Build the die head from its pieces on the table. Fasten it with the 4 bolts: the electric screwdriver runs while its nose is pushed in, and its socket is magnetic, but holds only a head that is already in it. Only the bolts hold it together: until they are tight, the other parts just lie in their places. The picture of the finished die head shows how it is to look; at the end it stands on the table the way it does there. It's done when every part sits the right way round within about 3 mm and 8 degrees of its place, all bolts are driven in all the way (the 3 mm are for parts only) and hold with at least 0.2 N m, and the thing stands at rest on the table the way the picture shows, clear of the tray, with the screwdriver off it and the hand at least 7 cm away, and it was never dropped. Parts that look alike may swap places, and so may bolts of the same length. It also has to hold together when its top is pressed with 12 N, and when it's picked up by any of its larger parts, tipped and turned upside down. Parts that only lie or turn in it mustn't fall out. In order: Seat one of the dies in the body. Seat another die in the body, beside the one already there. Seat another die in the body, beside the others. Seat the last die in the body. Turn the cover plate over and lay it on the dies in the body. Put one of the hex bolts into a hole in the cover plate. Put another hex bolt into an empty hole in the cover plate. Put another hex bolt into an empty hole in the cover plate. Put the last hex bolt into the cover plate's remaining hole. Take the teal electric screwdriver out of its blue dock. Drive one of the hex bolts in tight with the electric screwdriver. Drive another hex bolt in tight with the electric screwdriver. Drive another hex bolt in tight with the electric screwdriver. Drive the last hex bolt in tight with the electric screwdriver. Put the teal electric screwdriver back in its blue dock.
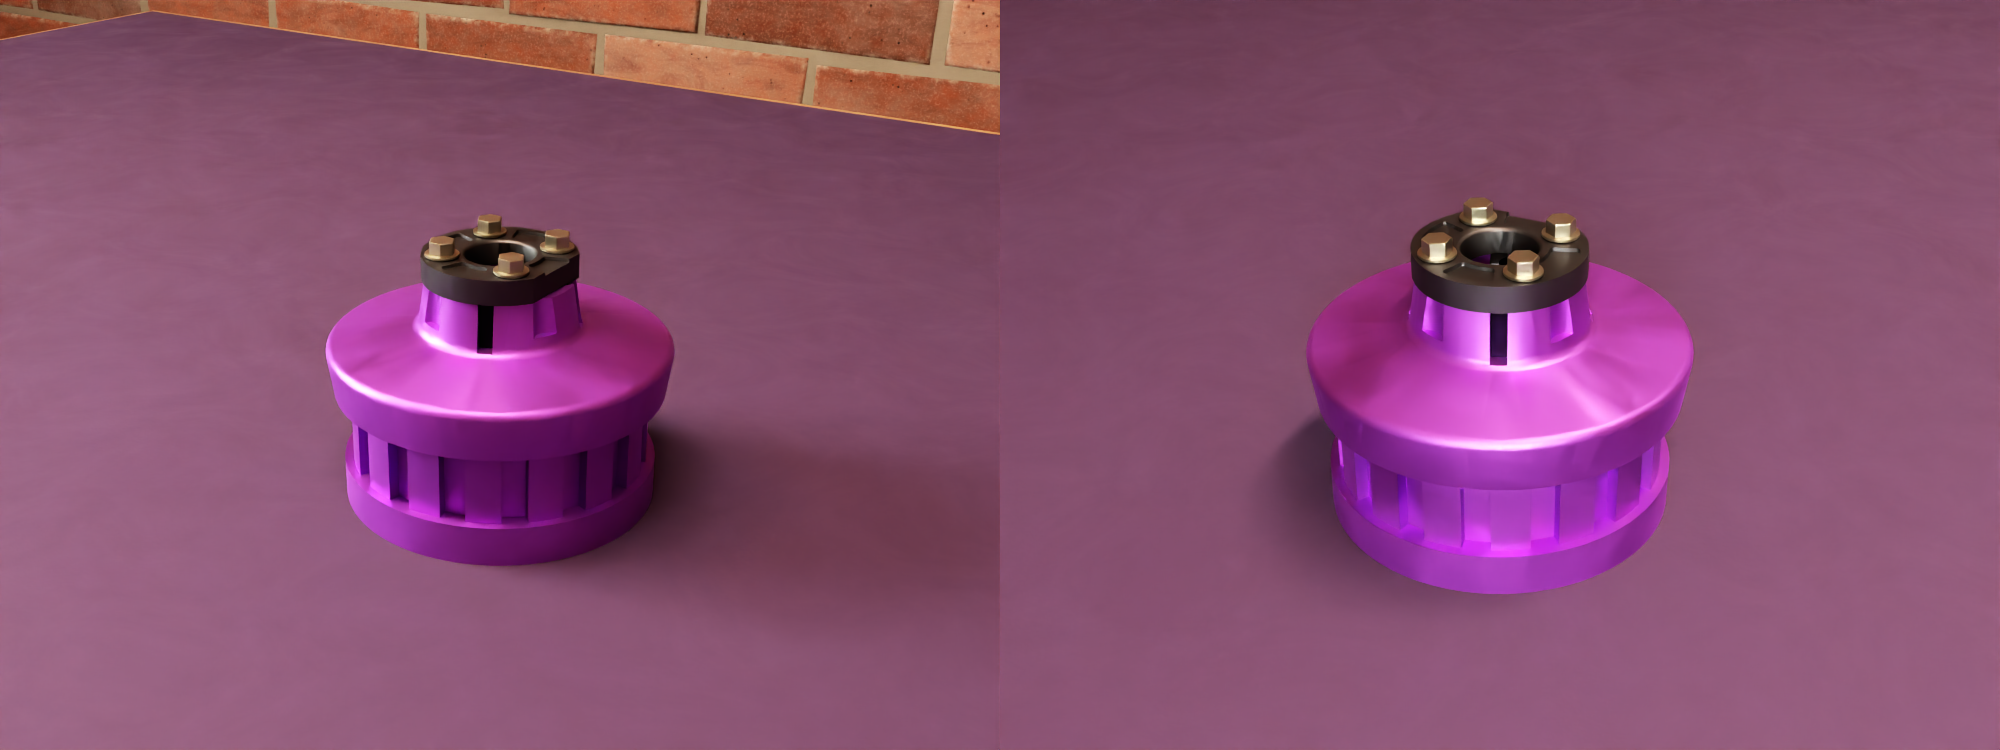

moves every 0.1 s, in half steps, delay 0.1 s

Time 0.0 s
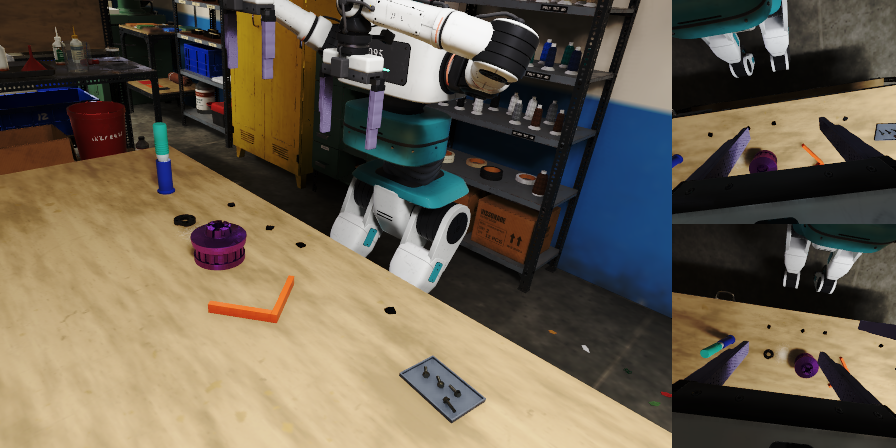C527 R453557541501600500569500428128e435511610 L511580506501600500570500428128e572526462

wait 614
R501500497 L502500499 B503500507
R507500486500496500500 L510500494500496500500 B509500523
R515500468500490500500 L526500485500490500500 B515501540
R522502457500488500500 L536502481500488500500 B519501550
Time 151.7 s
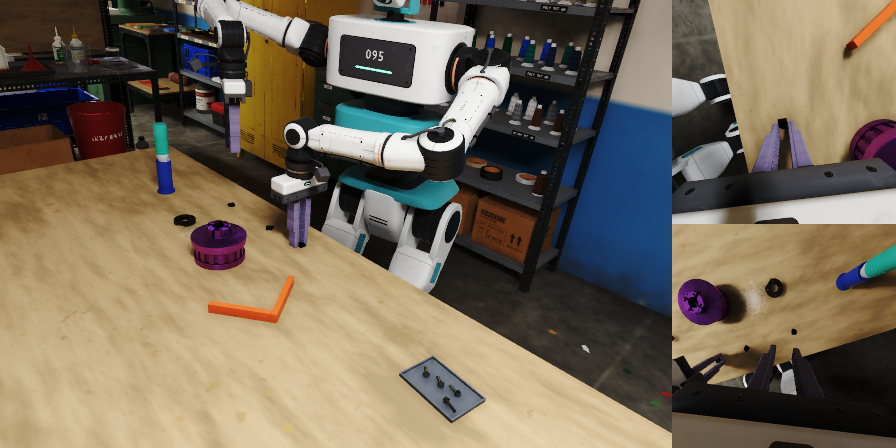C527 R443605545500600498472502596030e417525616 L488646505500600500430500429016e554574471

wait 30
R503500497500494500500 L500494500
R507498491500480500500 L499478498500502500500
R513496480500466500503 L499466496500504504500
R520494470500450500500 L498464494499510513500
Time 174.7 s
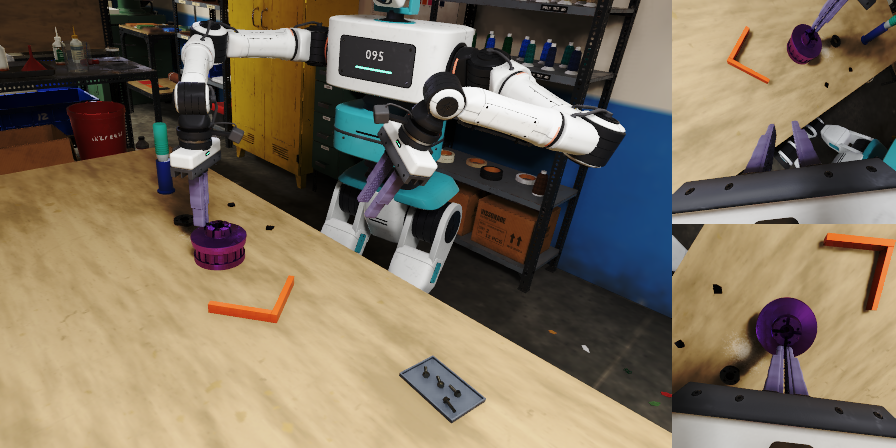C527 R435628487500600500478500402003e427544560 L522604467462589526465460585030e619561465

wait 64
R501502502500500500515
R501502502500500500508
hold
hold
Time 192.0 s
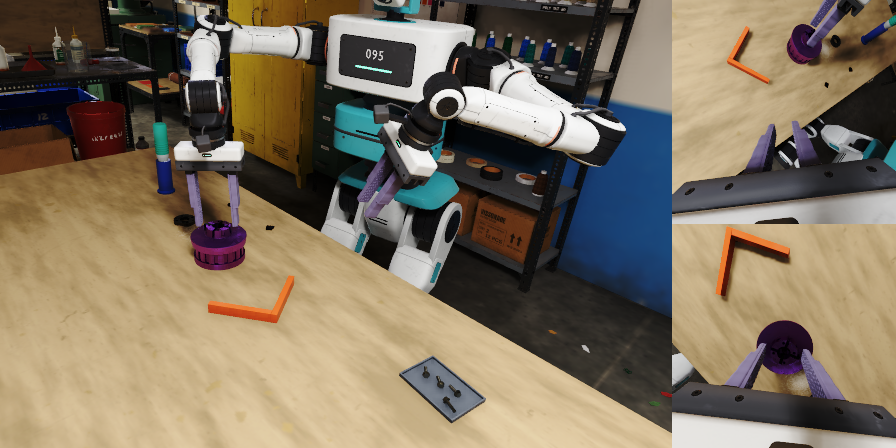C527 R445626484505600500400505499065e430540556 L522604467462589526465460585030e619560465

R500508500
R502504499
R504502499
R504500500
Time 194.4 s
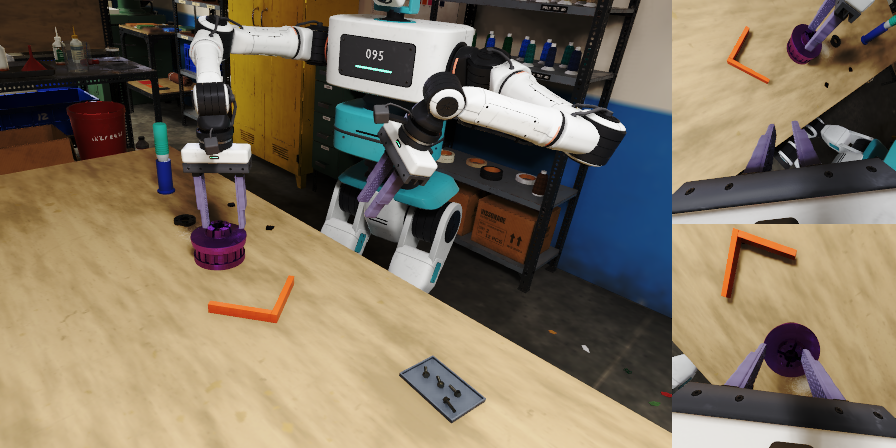C527 R449626483505600500400505499065e431540554 L522604467462589526465460585030e619560465

R504500499
R504502500
R504502500
R504500500
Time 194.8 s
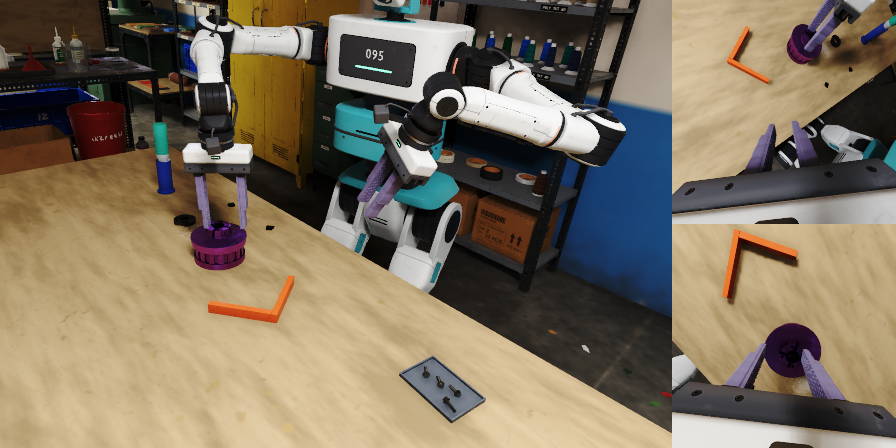C527 R450626483504600500400504499066e431540554 L522604467462589526465460585030e619560465

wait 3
R500500500
R496498501
R494494502
R490492502
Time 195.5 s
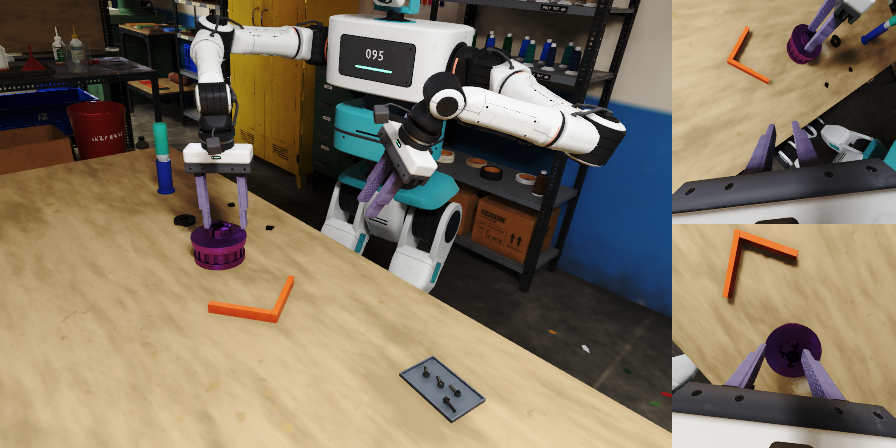C527 R450626484505600500400505499065e431540555 L522604467462589526465460585030e619560465

R486490503
R488490503
hold
hold
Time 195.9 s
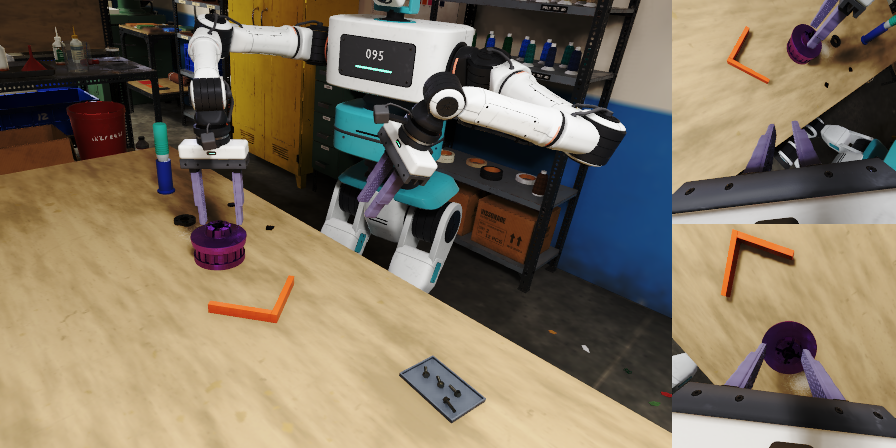C527 R447624484505600500400505499065e430539556 L522604467462589526465460585030e619560465

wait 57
R500498500
R500484500
R500466500
R500452500
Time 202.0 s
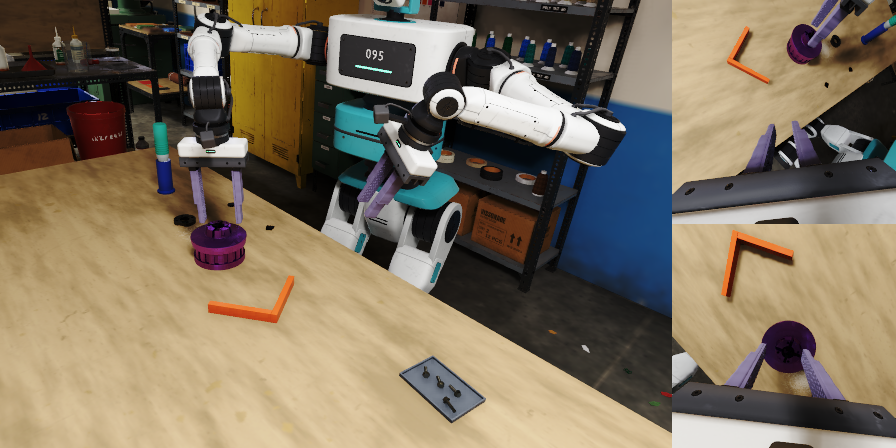C527 R447621484505600500400505499065e430538556 L522604467462589526465460585030e619560465

R500442500
R500448500
R500460500
R498478501
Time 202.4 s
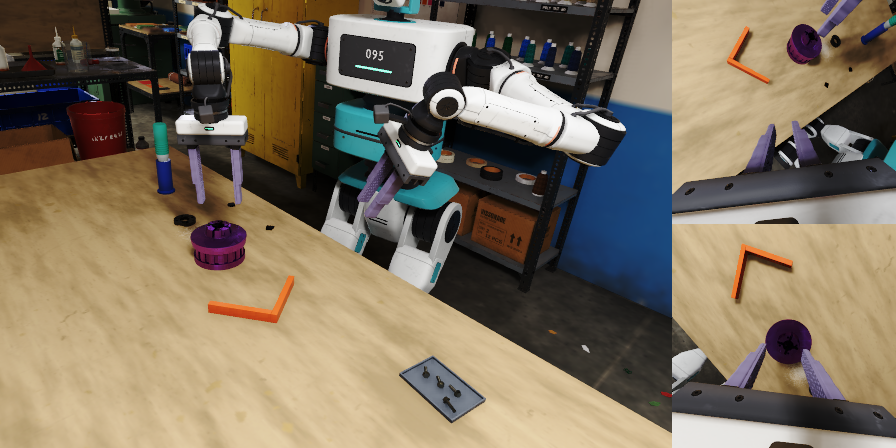C527 R447610484505600499400505499065e430532557 L522604468462589526465460585030e619560465

hold
hold
hold
hold
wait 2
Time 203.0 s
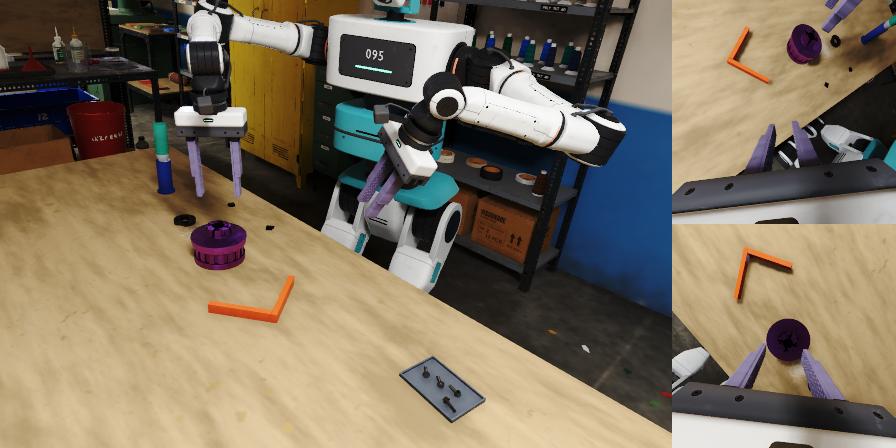C527 R447608484505600500400505499065e430532557 L522604467462589526465460585030e619560465

hold
B500500498
R494500507500502500500 L492500501500502500500 B500500486
R479500523500506500500 L474500506500506500500 B501500468
R463500541499512498500 L456500513499510498500 B502500453
R460502546499512498500e474490549 L452500515499512498500 B503500445
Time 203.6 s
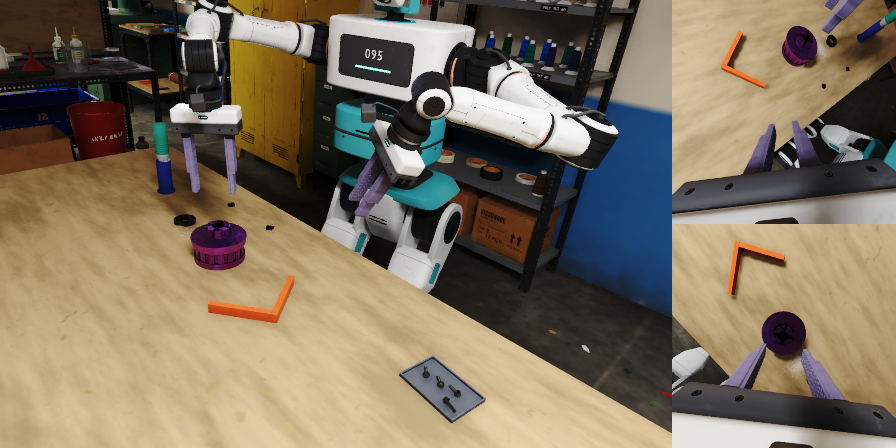C527 R438608494504600499401504509065e425532573 L511604470464589529474460588030e602561457

R476500536500508500500 L467500513500510500500 B502500447
R494498513 B501500457
R511498485500496500500 L514500492500496500500 B501500474
R522500459502490499500 L535500480500490500500
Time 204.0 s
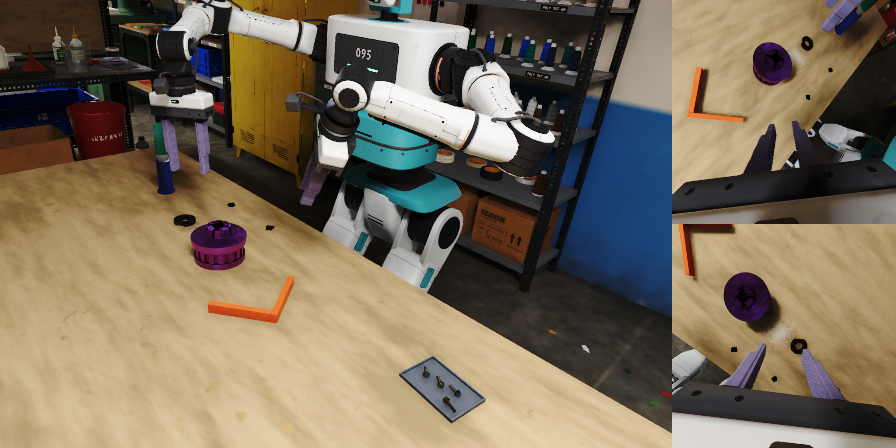C527 R423608516505600498404505528065e423530591 L490604479472589536491460591030e582562451

R529500448503488501500 L542500477501488502500
R526500457501490502500 L536500481501490502500
R513500478 L520500492500494500500
R501500493 L506500498
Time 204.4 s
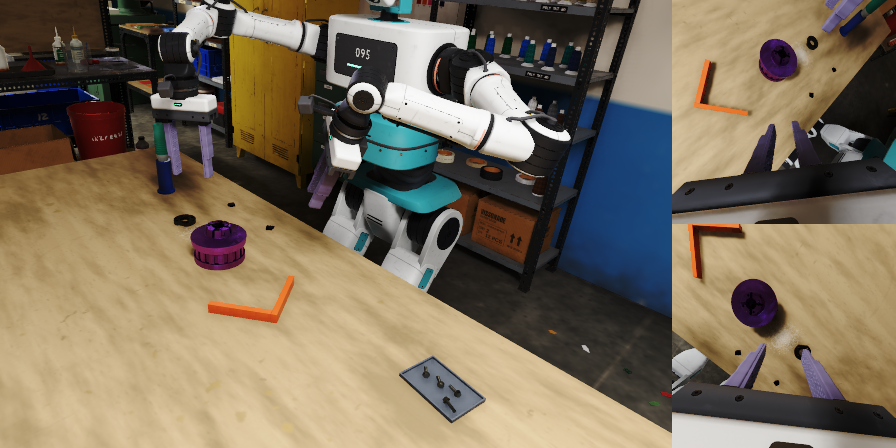C527 R428608508505600499402505521065e427531582 L497604475469589534485460591030e591561451

hold
hold
R502500499
hold
hold
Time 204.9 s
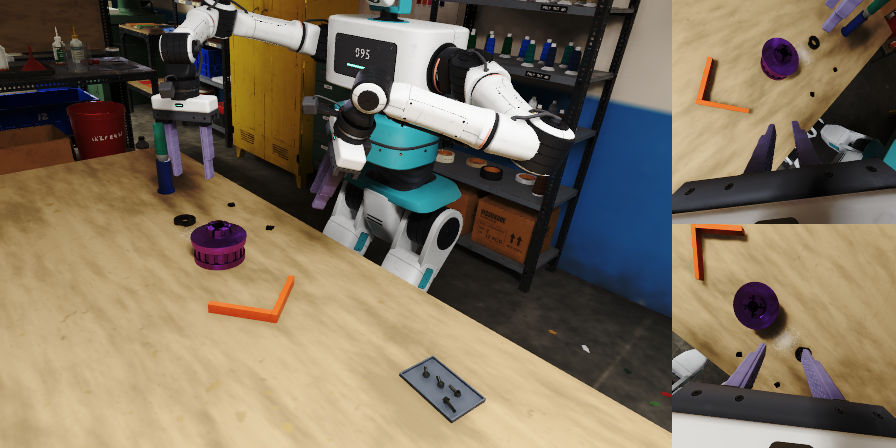C527 R428608507504600498402505522065e427531582 L497604475469589534484460591030e591561451

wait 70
R500500500500500500496
R503506512500508500500
R506516530500518500487
R507526551501530502500
R512536566503540501480
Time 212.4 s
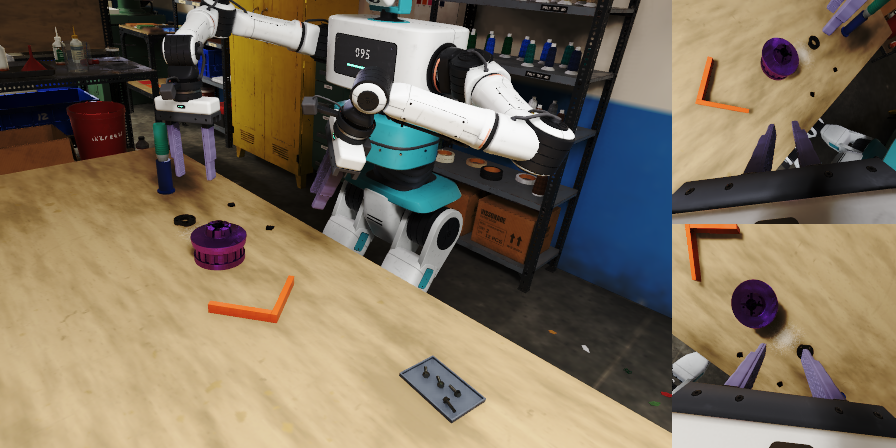C527 R429610510504600498404505528065e426531585 L497604475469589534484460590030e591561451

R516544578503546501500
R518548583503550501495
R516548584503552501500
R515548585503554501497
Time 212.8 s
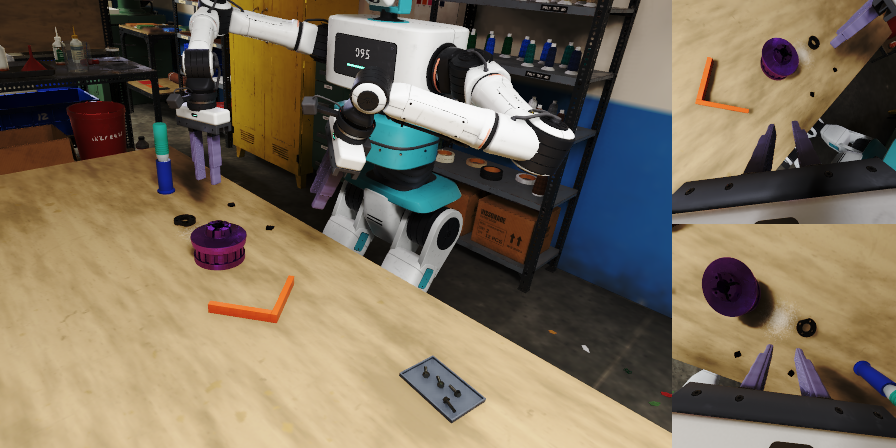C527 R432621529502600498422502563040e421532603 L497604475469589534485460590030e591561451

R516546582503552503500
R518544577503546503500e497506551
R515544559503536501500
R509544538502522499500
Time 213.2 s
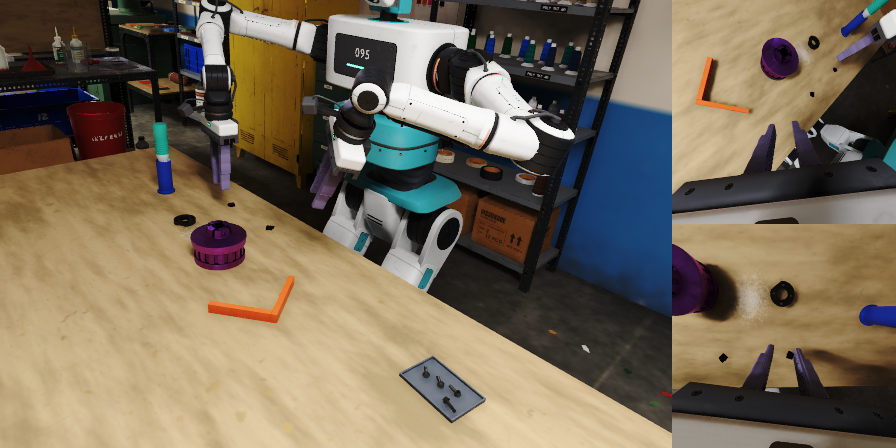C527 R436631546499600500451500587037e419534615 L497604475469589534484460590030e591561451

R504540520502512499500
R501536508500504500503
R498522501500500500500
R500508500
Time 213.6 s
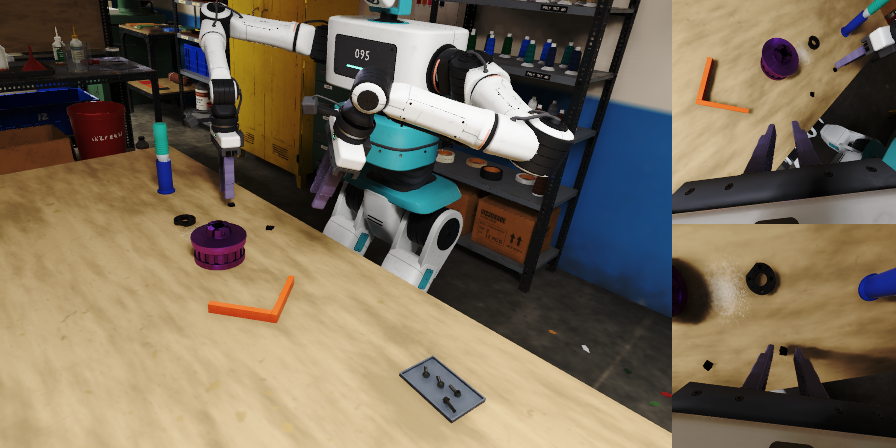C527 R436639550499600500458500591037e419538615 L497604475469589534484460590030e591561451

hold
R500500500500500500496
hold
hold
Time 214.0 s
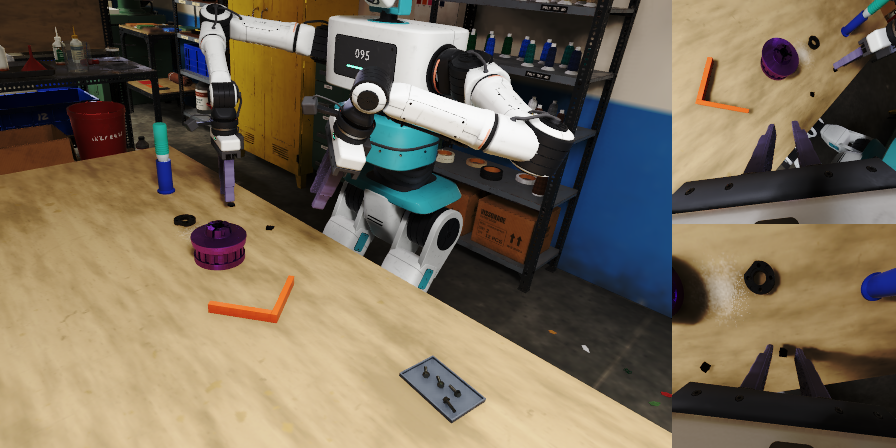C527 R436640550499600500458500591040e419538615 L497604475469589534484460591030e591561451

hold
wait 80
R500502500500500500493
R502510499
R503518501500500500491
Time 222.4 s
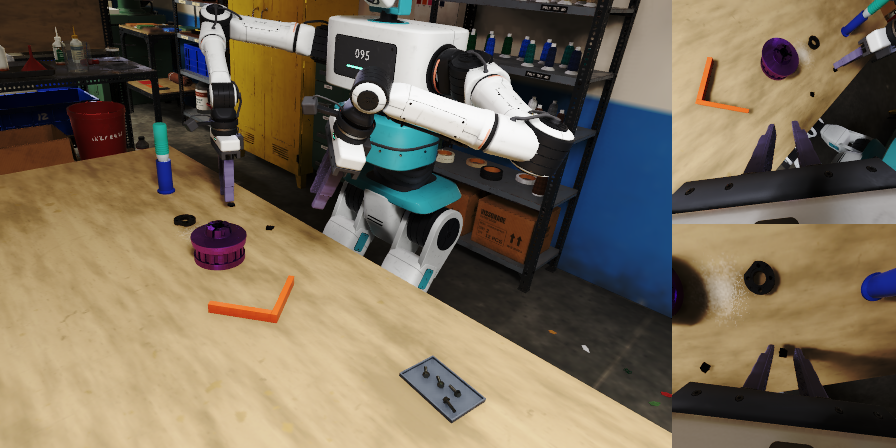C527 R436641550499600500458500591036e419539615 L497604475469589534484460591030e591561451

R501520502
R500518500
R500518500
R500516500
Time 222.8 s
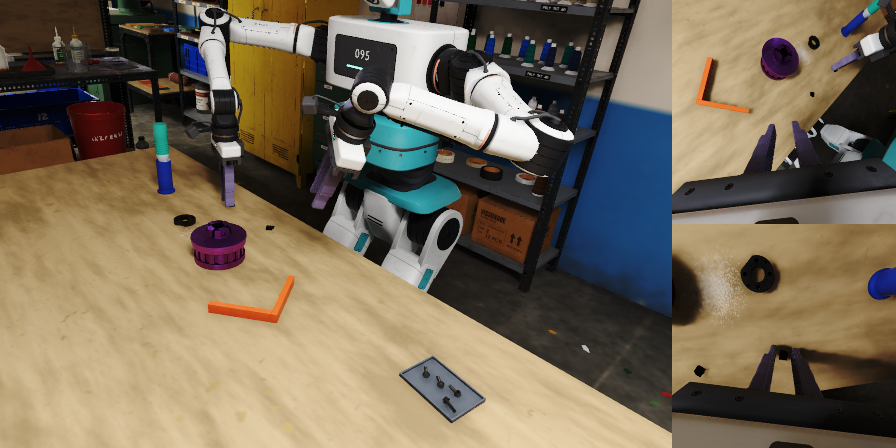C527 R437645550499600500458500591027e419541614 L497604475469589534484460591030e591561451

hold
R500502500
R500500500500500500488
hold
hold
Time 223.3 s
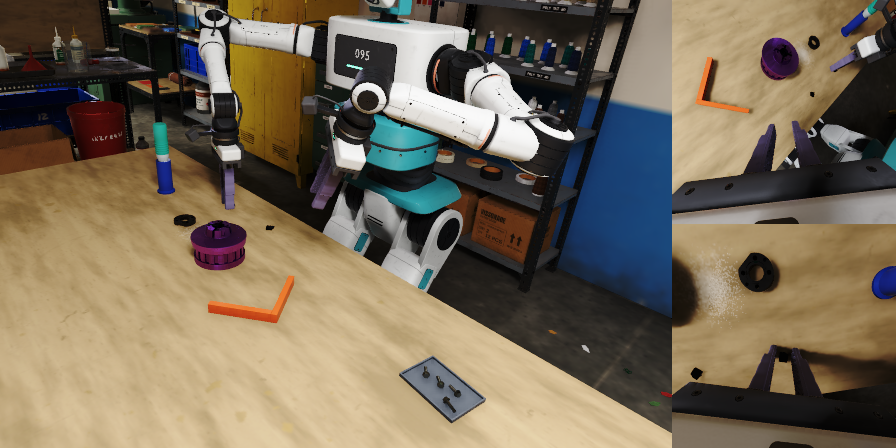C527 R437646550499600500458500591027e419541613 L497604475469589534484460591030e591561451

hold
R501500502500500500491
Re500492494
R500500500 Le502496499
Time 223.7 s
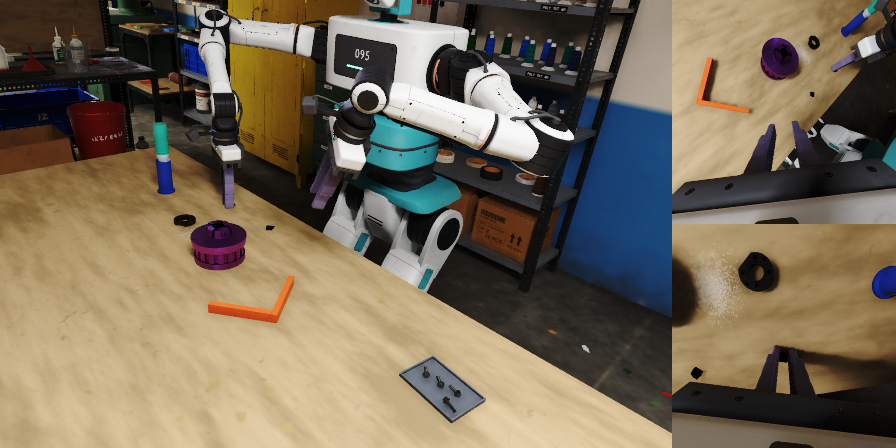C527 R437646550500600500458500591016e418541613 L497604475469589534484460590030e591560451

Re500498496
Le500506500
hold
hold
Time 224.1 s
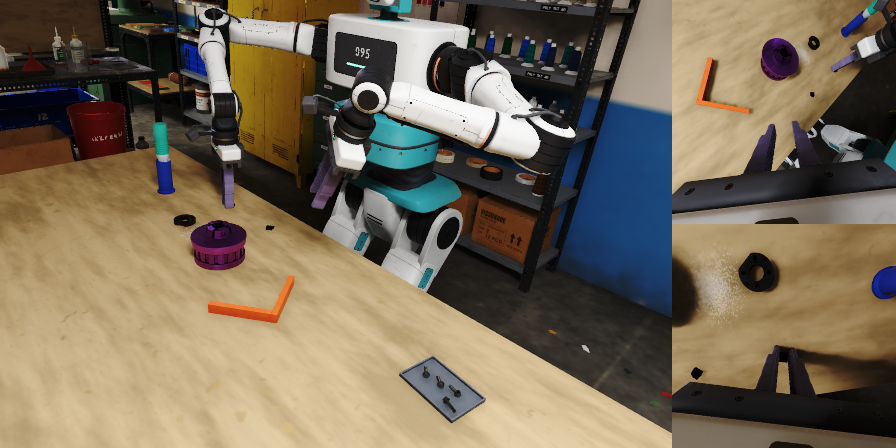C527 R437646550500600500458500591016e419541613 L497604475469589534484460590030e591561451

hold
hold
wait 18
R500492500 L493496505499500498503
R501476497 L483490517496498495500
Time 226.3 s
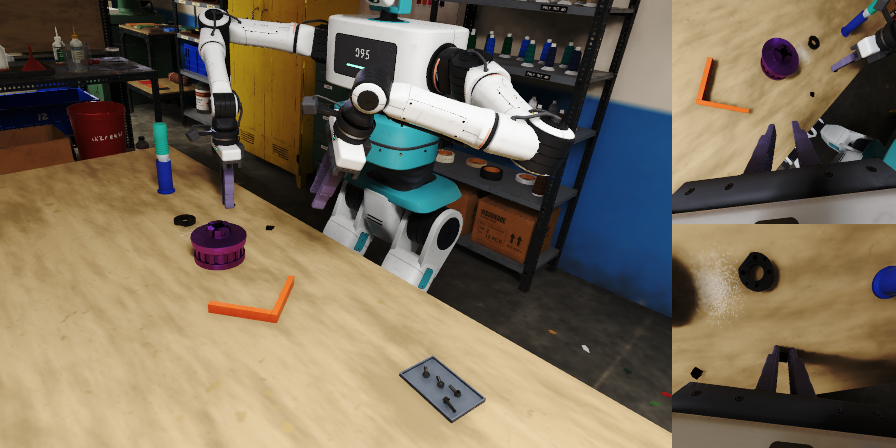C527 R437646550500600500458500591016e419541613 L497604475469589533484460591030e590561451

R503464490492500497500 L470484532490494491496
R507464480483500494500 L455478544486492486500
R514468471476500488500 L444472553485492484490
R516474465471502486500 L439470557484492483500
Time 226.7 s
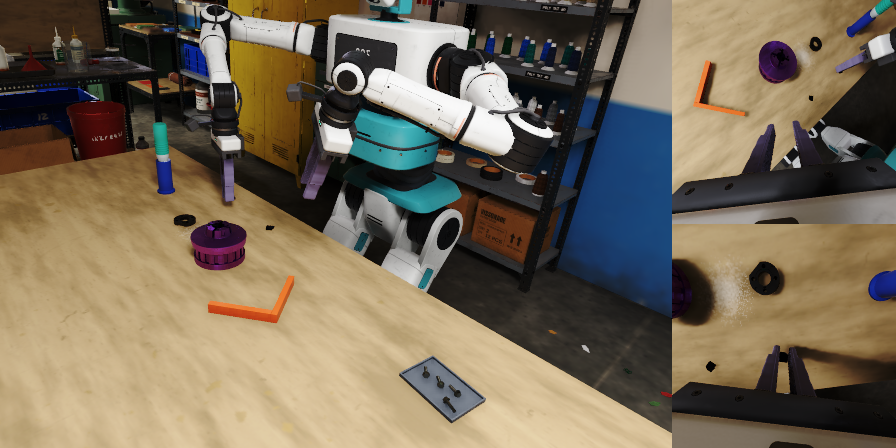C527 R438639547503600491458509590016e419539620 L489599483475594525477469592025e571558449

R519476462466502486500e506508552 L437468562484490481500
R519474462466500486500 L438466566482490481500
R519474462466500486500 L438468566482492481500e376436550
R519474460465502484500e507518545 L439470568483492483500e389412562
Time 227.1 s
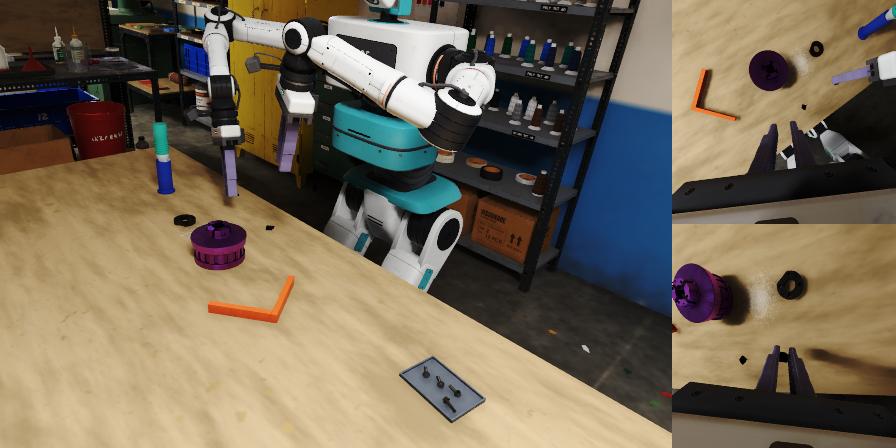C527 R442634540512595470461532586016e420541628 L477593495487598513468483593023e548552454

R519474462465502484500 L447482560484492487503e413418563
R520474464465500484500 L463500541489494489500
R519470462464500486500 L477514522495496493500
R520472464466500486500 L490526508499498498494
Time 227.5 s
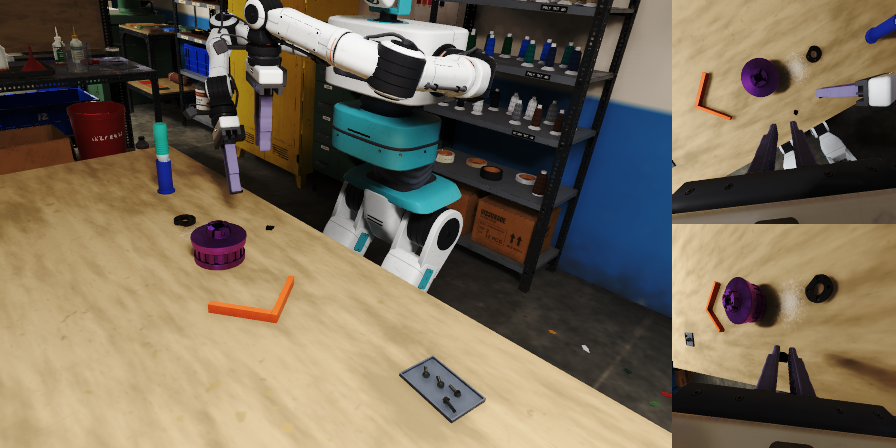C527 R446627531523581447467558574016e421545637 L465589507498600501462499592026e527537467

R520470464466500486500 L496524501
R518470465466502486500 L500512500
R518470465466502486500 L500502500500500500504
R518470465464500486500 L500500500
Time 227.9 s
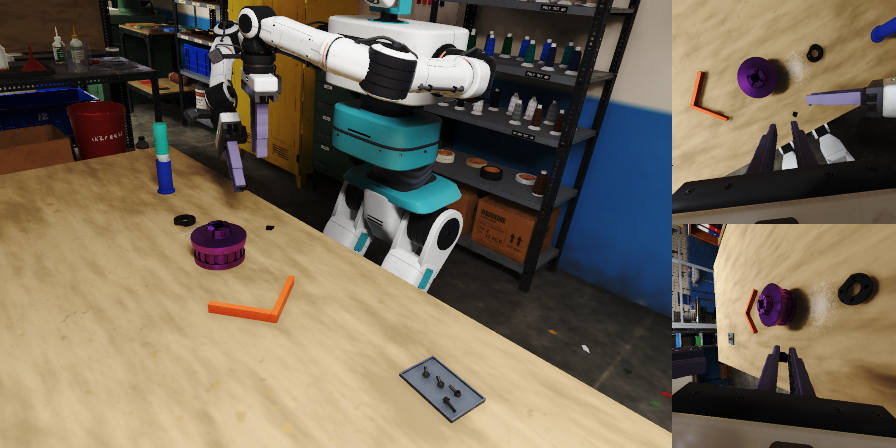C527 R451620522531559426476581554016e424554642 L464593508499600500461500592020e526539469

R518470465464500484500
R519470467465502484500
R520466468466502486500
R517466467464502486500
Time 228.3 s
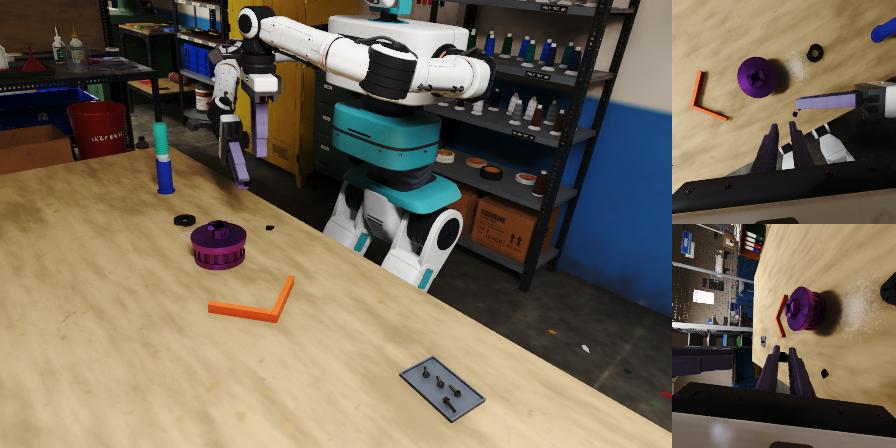C527 R455614515536537414486593534016e426566644 L464593508500600500461500592020e525539469

R515468468466500486500
R513472473470500489500
R511476478475502491500
R507482484482502492500
